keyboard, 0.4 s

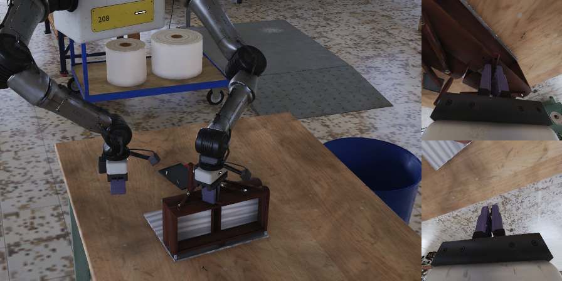R -227 937 1502, 0 100 1, 14 1 -99, 6. L 22 1002 1571, 0 100 0, -52 0 -86, 7. Base. Camera 1174, 1 46 89, 100 -2 0

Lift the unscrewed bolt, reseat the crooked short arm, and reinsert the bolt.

R> x6 L> r15 q2 x7
